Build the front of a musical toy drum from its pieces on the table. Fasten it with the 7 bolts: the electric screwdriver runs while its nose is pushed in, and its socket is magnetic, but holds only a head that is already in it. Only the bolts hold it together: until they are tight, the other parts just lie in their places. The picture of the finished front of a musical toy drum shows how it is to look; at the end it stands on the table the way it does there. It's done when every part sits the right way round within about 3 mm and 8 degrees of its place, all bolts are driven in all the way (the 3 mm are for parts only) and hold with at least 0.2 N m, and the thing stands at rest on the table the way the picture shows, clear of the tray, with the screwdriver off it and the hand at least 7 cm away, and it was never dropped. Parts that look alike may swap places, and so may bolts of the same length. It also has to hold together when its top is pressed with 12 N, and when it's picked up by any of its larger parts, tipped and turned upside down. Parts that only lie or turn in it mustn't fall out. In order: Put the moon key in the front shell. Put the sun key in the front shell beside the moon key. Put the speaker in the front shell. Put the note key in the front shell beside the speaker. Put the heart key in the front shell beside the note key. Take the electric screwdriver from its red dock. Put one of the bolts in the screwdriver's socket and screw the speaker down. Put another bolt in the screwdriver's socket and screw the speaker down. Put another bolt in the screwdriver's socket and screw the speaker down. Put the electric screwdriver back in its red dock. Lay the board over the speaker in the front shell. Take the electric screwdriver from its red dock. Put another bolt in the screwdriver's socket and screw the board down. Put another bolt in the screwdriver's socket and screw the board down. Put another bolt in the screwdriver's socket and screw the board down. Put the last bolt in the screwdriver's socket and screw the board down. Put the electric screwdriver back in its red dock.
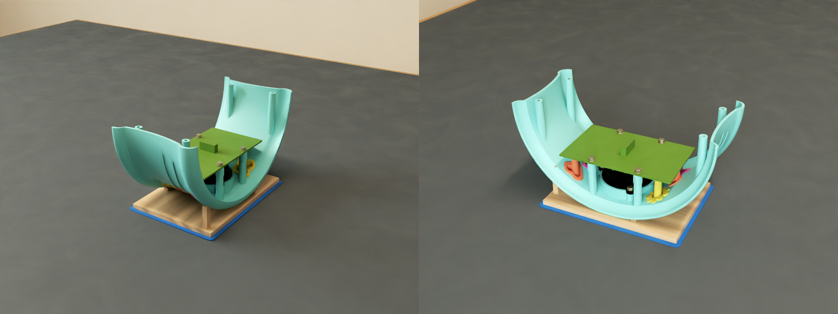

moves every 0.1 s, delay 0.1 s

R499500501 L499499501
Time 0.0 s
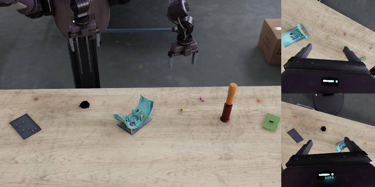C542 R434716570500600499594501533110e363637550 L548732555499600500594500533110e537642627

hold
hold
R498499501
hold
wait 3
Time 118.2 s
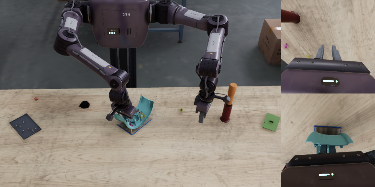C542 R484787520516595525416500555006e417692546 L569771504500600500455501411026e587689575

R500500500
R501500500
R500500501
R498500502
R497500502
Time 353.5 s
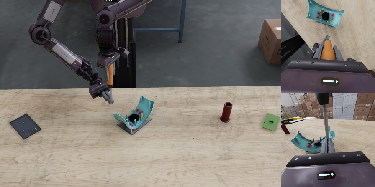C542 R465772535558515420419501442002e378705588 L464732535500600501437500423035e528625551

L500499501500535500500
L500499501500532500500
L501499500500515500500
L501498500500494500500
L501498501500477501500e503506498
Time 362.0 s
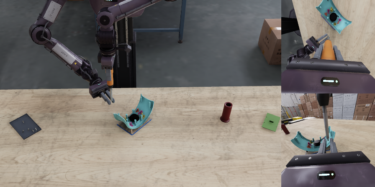C542 R465772535558515420419501442012e378705588 L464733535500600500493500400035e530631550

R499498503 L506488500
R496497508 L519496497500498500500e515496502
R490497511502501499500 L532507493500497500500
R481498512508503496500 L540514489500496500500
R472501508515505491500 L539518489500496500500
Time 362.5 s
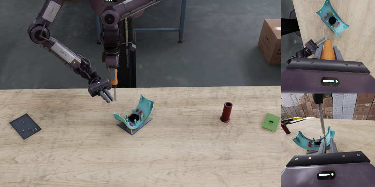C542 R461771538557517419418504443012e373703590 L473732533500600500496500400035e540631551

R463505501524509485500 L531522493500497500500e518509501
R458508495531511481500 L519522497500498500500
R456510492534513479500 L508517499
R456511491534515480503e473464505 L503511501
R456511492533517481500 L501504501
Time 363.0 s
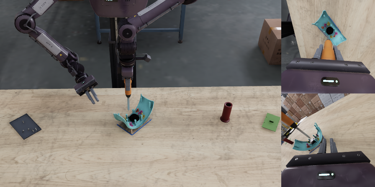C542 R440776537551541424419553475012e357687595 L485744529500600500501500400035e545635550

R456510493532520481500
R457510493531522483495
R457510493531524484500
R457509493530526485500
R457508493529527487504
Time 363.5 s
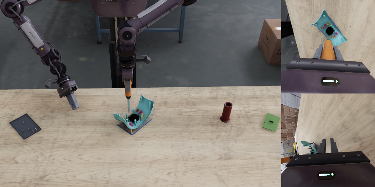C542 R418781533542565436442573536015e349675600 L485744529500600500501500400035e545636550

R458508494528529489500
R458509494527531490500
R458509494525533492500
R457508495524534493500e503497489
R457506495523535495500
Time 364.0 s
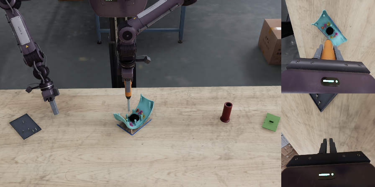C542 R391787528525587458500544590009e347668600 L485744529500600500501500400035e545635550

R457505495522536497500
R457505496520537499500
R459505496518537501500
R460504495517535503500
R465504495515532503500
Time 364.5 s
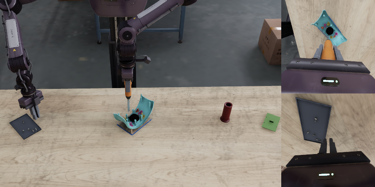C542 R367790525507598482563509577009e351671591 L485744529500600500500500400035e545635550

R472503498512526503500
R479502501509519502500
R486500501505513502500
R493499501503508502500
R497499501501503501500
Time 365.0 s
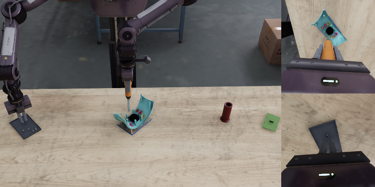C542 R354792524500600498587501549009e357675584 L485744529500600500500500400035e545635550

hold
hold
hold
hold
hold
hold
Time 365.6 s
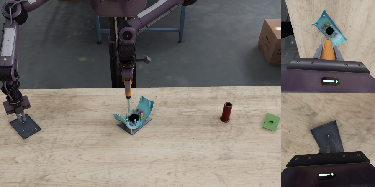C542 R353792524500600499588501547009e357675583 L485744529500600500501500400035e545635550

hold
hold
hold
hold
hold
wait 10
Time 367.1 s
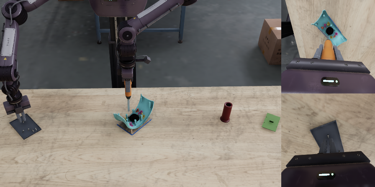C542 R353792524500600499588501547009e357675583 L485744529500600500501500400035e545635550

hold
hold
hold
hold
hold
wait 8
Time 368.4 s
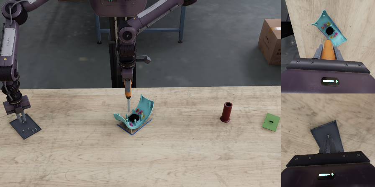C542 R353792524500600499588501547009e357675583 L485744529500600500501500400035e545635550

hold
hold
hold
hold
hold
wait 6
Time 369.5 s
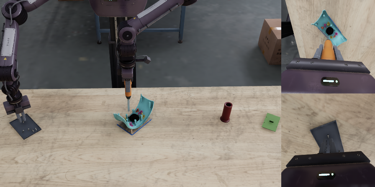C542 R353792524500600499588501547009e357675583 L485744529500600500501500400035e545635550

hold
hold
hold
hold
hold
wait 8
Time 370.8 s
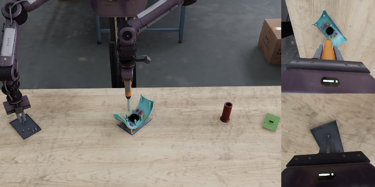C542 R353792524500600499588501547009e357675583 L485744529500600500501500400035e545635550

hold
hold
hold
hold
hold
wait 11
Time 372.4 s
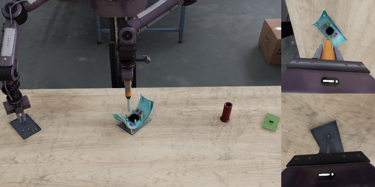C542 R353792524500600499588501547009e357675583 L485744529500600500501500400035e545635550

hold
hold
hold
hold
hold
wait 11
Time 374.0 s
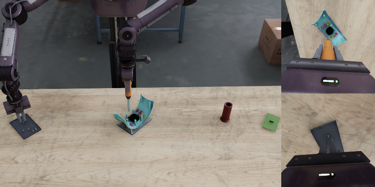C542 R353792524500600499588501547009e357675583 L485744529500600500501500400035e545635550

hold
R502501501 L502501501
R502506501500501500500 L502506500
R502510501 L502511500
R502510500e510506489 L500514500
R501507501 L499513500
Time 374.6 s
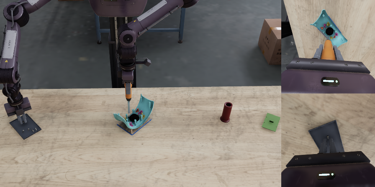C542 R353796524500600499589501546009e359677582 L485748529500600500500500400035e545637550

R501503500 L499507500
R500500502 L501503501
R500499502 L502502502
R500499502 L502501502
L502500501
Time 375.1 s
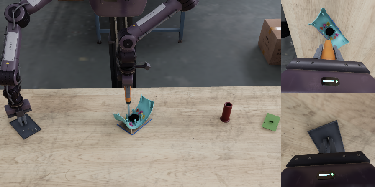C542 R353798524500600499589501546009e360678581 L484752529499600500500500400035e544641549

R501499502 L502500500
R501499502500501501491
hold
R501499501500500500500
R500499501
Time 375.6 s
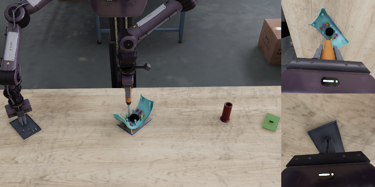C542 R353798524499600499589501546002e360678581 L485753529499600500500500400035e544641549

hold
hold
hold
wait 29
L501499501
L501500501
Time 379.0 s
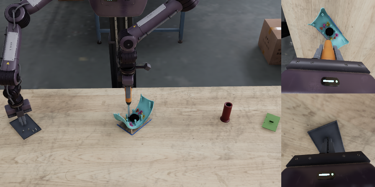C542 R353798524499600499589501546002e360678581 L485753528499600500501500400035e544641549

hold
hold
L501500501
hold
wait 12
L501500502
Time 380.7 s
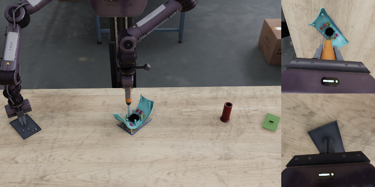C542 R353798524499600499589501546002e361678581 L485753528499600500500500400035e544641549

hold
L500500502
L500500502
L500500503
hold
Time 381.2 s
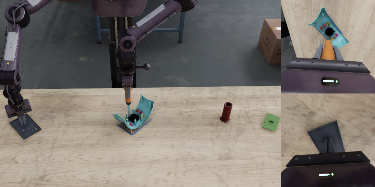C542 R353798524499600499589501546002e361678581 L484753529500600500500500400035e543641549

hold
hold
L501500501
hold
L502500501
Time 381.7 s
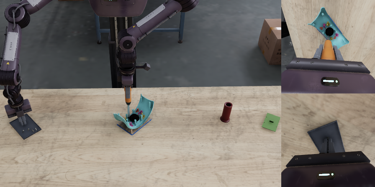C542 R353798524499600499589501546002e360678581 L484753529500600500501500400035e543641549

hold
hold
L501500501
hold
hold
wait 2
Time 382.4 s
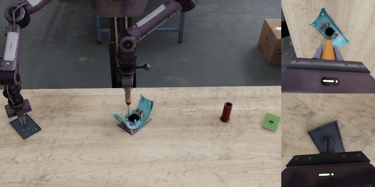C542 R353798524499600499589501546002e361678581 L484753529499600500501500400035e544641549

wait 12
R501498501
R501493501 L501501501
R503487501499498500500 L502502501
R511484502496491499500 L502502502
R522484503493482498500 L501503502
R533486503489473498500 L501504501
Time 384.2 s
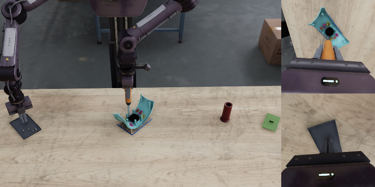C542 R358792524501600494582503558002e355673586 L484754529499600500501500400035e543642549

R541490504485466497500 L501504501
R545493506483463497500
R546493507482462498500
R547493506481462500500
R548494505480463502500 L502503501
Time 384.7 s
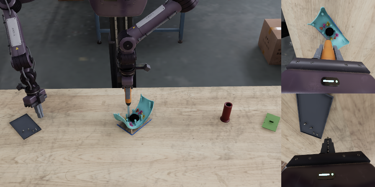C542 R382787527517593469527526593002e348668597 L484754529500600500500500400035e543642549

R548492504478465504500
R547491505477466506500e499502502 L502503502
R547491505475467508500 L501503502
R547491503474468509500
R546492503474470511500
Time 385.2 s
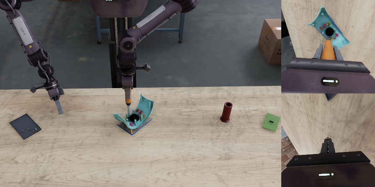C542 R405783529532580449471560575002e348669599 L484754529499600500501500400035e543643549

R547492504472471513500
R547491505470473514500 L502503501
R548491506470475515500e516524486
R548490506469477517500
R547490505468479518500
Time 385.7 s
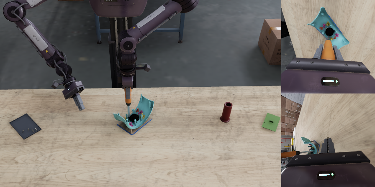C542 R431779531545557432429569511002e353679595 L484754529499600500500500400035e543643549

R546490506467481519500 L501504501
R546490507467484520500
R543490506468486519500
R539490505471488517500e533526490 L502503501
R532491505476491514500
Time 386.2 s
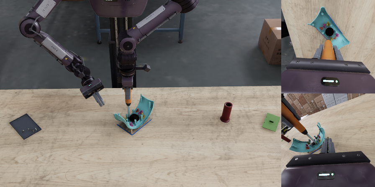C542 R457774534554528421416523451002e371699587 L484755529499600500500500400035e543643549

R525493505481493511500
R517496504487495508500
R510497503493497505500
R505498502497499502500 L502503501
L502504501
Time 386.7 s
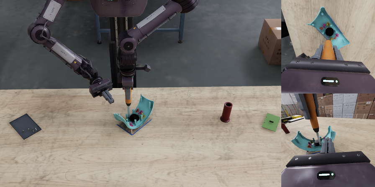C542 R465771535557518420419500442002e378703586 L485755529499600500500500400035e543643549

hold
hold
L501503501
hold
L501503502
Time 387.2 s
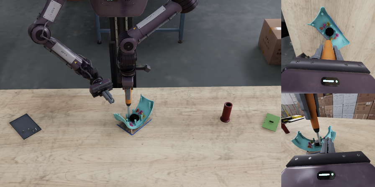C542 R465772535557518420419501442002e378703586 L484755529499600500500500400035e543643549

hold
hold
L502504501
hold
hold
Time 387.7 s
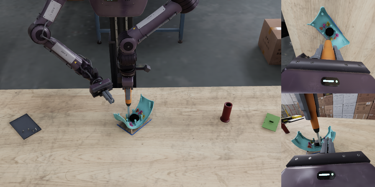C542 R465772535557518420419501442002e378703586 L484755529499600500500500400035e543643549

hold
hold
hold
hold
hold
